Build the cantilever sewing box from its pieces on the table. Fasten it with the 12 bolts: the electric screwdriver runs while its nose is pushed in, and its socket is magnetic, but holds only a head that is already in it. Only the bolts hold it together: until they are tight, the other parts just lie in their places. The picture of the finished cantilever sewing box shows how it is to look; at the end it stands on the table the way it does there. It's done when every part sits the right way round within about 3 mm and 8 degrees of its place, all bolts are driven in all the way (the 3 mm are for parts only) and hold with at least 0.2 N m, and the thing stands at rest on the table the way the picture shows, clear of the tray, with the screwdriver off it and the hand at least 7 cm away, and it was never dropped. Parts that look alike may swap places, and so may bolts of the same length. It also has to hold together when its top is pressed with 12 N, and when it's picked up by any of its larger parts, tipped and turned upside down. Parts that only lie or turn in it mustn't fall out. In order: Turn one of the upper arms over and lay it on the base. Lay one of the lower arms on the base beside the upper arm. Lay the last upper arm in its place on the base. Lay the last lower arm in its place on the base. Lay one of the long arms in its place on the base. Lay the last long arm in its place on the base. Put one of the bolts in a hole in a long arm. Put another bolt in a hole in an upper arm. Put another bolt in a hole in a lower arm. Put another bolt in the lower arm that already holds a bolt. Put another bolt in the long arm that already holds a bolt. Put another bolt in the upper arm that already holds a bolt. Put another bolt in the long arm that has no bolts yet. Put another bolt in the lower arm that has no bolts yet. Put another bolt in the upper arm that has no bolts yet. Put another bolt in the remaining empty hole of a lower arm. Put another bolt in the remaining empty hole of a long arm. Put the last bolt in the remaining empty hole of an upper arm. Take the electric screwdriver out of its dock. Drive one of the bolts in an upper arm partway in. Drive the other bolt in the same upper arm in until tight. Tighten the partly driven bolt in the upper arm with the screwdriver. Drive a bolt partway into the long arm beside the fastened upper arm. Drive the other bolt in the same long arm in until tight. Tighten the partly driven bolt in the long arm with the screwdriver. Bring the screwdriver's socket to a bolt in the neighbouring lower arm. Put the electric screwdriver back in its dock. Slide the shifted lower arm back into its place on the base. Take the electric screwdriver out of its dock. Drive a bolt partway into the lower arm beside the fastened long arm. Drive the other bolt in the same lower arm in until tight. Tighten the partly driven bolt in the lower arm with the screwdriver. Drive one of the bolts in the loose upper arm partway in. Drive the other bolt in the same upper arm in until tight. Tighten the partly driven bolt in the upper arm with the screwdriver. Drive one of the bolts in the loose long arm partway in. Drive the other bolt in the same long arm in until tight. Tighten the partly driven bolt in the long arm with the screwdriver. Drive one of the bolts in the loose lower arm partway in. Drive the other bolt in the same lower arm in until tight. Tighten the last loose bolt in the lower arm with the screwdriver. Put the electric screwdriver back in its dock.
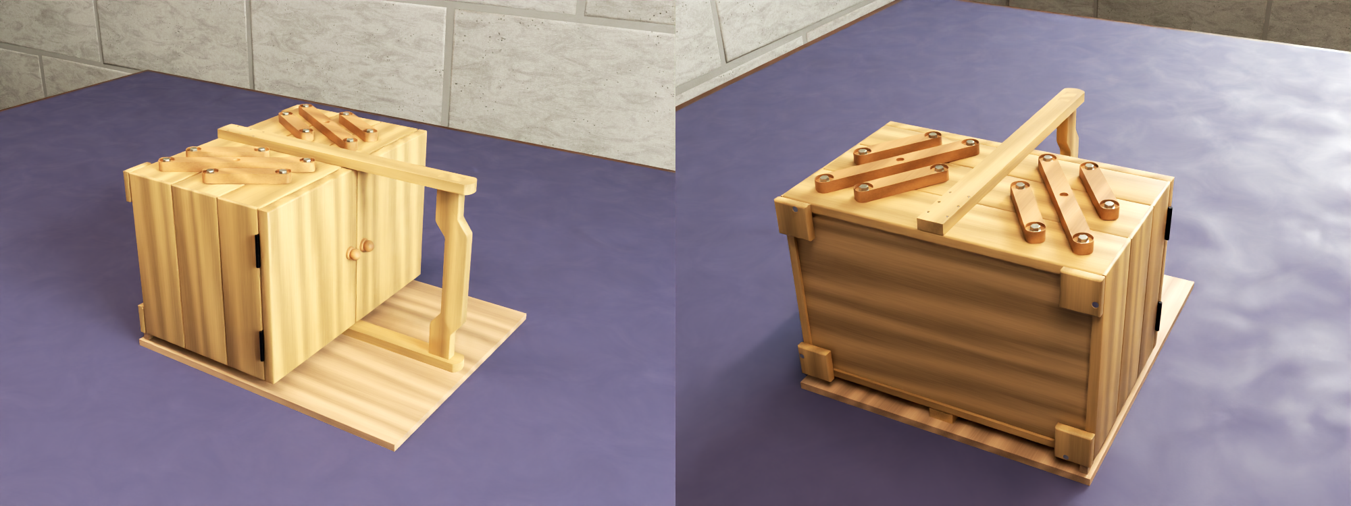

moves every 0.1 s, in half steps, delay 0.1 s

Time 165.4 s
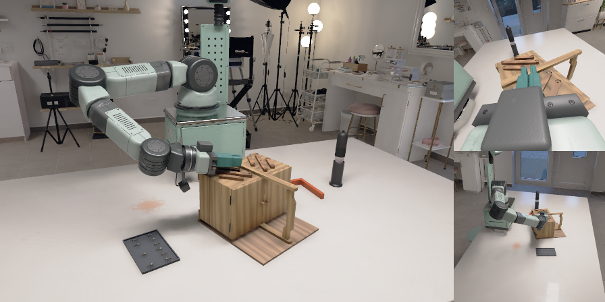C520 R507588464593516533534497406006e396544493

hold
R500504500
R500504500
R500504500
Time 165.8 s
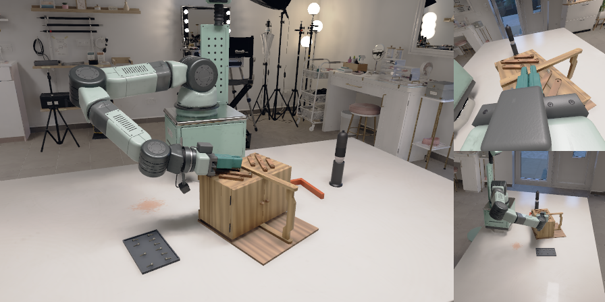C520 R507589464593516533534497406006e396544493

R500504500
hold
R500502500
hold
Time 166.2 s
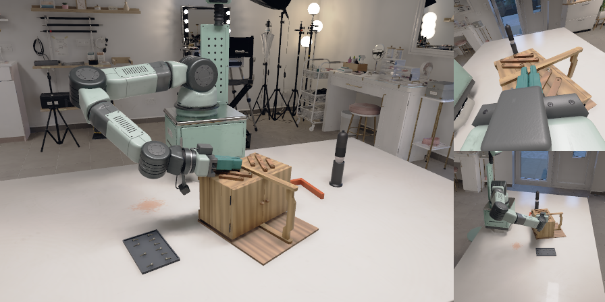C520 R507590464593516533534497406006e396545493

R500502500
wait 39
R500500500500500500514
R500500500500500500508
hold
hold
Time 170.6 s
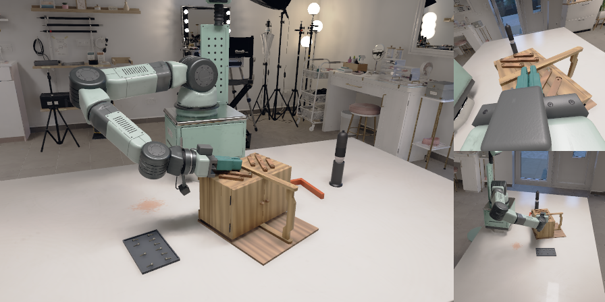C520 R507590464593516533534497406007e396545493

hold
R500494500
R500486500
R500472498500500502500
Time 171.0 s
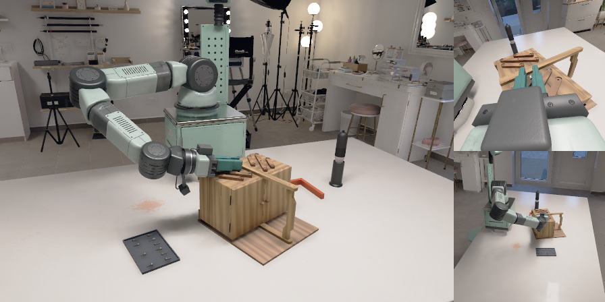C520 R507590464593516533534497406014e396545493

R499462494
R492472473496498511500
R484488446491496525503
R472502420486496538500
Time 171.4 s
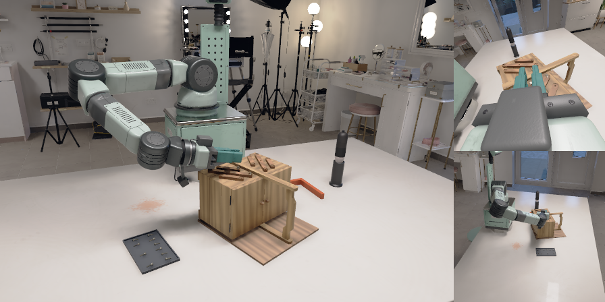C520 R506584462592520533534498406014e397538493

R456512405484496547500
R442524404481494551500
R433536412479494552495
R425554422478494550500
